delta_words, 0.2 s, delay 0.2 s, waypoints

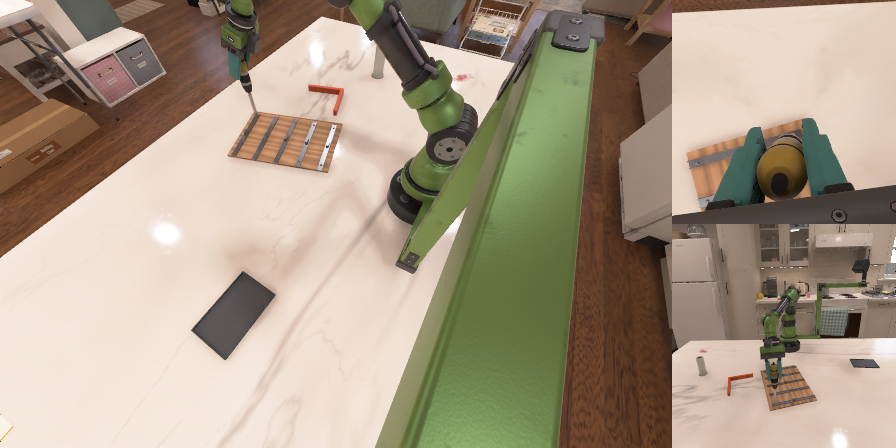R -275 370 720, -39 91 12, 33 1 95, 33. Camera 530, 0 87 50, 100 0 0

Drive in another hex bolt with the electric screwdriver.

R right 2 down 2 tipnear 1 close 10
